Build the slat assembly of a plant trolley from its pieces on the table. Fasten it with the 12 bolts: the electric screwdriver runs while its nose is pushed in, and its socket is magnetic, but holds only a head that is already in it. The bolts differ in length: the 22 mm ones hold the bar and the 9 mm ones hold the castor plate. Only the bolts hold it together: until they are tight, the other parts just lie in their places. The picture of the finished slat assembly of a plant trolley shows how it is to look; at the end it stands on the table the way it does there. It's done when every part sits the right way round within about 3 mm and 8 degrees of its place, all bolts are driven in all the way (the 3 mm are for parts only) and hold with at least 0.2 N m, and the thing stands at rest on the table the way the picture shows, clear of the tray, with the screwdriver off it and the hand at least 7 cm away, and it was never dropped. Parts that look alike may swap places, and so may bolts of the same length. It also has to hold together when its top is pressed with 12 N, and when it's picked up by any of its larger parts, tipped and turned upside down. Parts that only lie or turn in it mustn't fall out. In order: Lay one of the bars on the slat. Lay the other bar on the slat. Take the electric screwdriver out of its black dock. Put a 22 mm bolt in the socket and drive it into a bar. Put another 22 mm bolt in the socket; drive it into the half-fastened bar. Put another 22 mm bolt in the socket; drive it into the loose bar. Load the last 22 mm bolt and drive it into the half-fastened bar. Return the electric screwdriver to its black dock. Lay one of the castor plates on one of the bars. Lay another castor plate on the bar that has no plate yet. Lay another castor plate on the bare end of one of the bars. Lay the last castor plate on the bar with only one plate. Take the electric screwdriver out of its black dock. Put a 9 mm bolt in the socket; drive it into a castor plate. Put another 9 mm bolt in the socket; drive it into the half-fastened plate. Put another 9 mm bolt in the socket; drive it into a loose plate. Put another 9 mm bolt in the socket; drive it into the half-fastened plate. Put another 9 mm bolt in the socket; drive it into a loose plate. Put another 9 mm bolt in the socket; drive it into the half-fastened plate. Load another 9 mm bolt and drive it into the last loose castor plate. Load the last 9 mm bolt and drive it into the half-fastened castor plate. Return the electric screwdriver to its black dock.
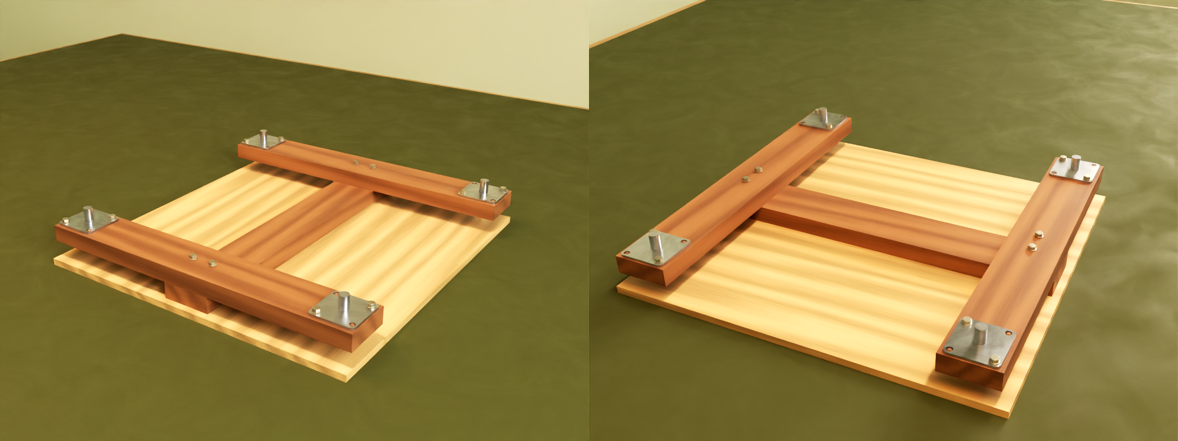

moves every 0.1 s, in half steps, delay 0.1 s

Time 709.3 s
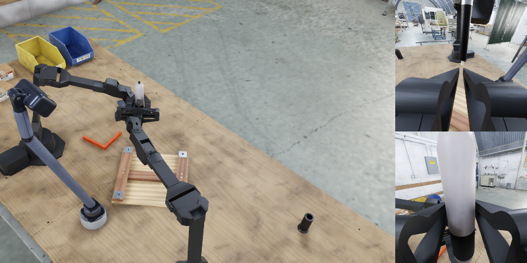C543 R467725529495502600600507505032 L467768522538522410408497460005

hold
hold
hold
hold
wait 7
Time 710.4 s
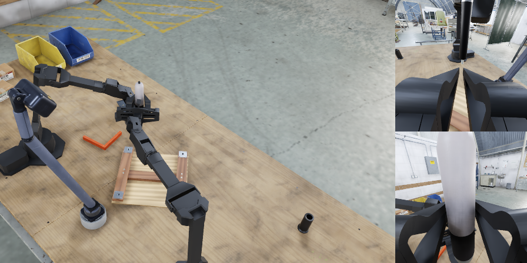C543 R467725529495502600600507505032 L467768522538522410408497460005

hold
hold
hold
hold
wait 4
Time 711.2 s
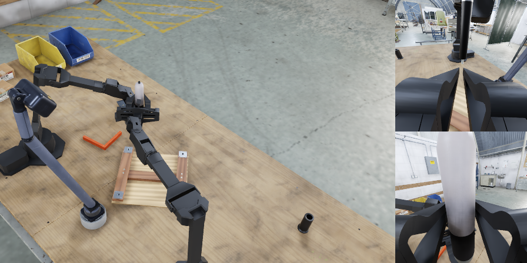C543 R467725529495502600600507505032 L467768522538522410408497460005

hold
hold
hold
hold
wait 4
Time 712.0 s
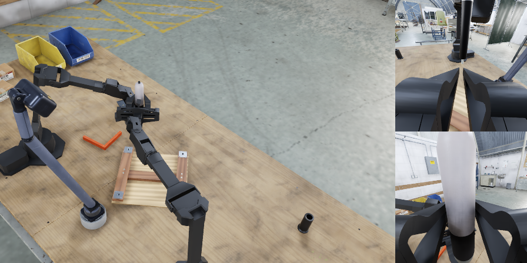C543 R467725529495502600600507505032 L467768522538522410408497460005

hold
hold
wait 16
L500488500500500497508
R507450485 L496478504500500494500
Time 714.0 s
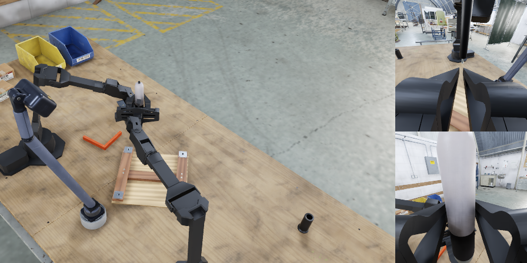C543 R467725529495502600600507505032 L467769522538522410408497460005

R509452483510500504500 L491470511502500493500
R510454485 L488468522
R510456485508500503500 L482466536502498490500
L476462550
